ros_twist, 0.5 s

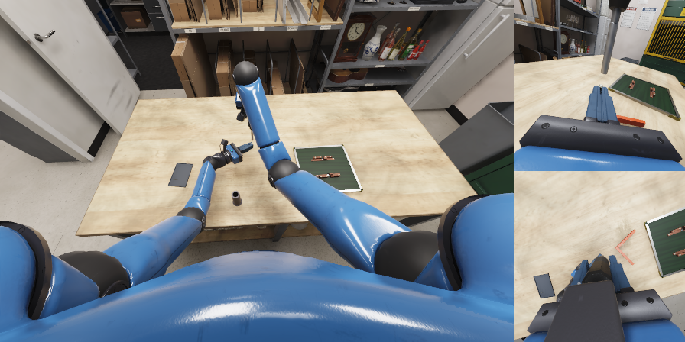R 681 -12 329, 33 -6 -94, -17 -99 0, 37. L 670 -1 138, 51 -86 -6, -86 -51 0, 2. Base. Camera 99 -3 829, 52 -3 -86, -6 -100 0

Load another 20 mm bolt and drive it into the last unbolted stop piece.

right_twist: {linear: {x: 0.002, y: 0.007, z: -0.004}, angular: {x: 0.00, y: 0.00, z: 0.00}}
right_gripper: {position: 0.027}
left_twist: {linear: {x: 0.000, y: 0.001, z: -0.001}, angular: {x: 0.00, y: 0.00, z: 0.00}}
left_gripper: {position: 0.000}
cmd_vel: {linear: {x: 0.000, y: 0.000}, angular: {z: 0.000}}
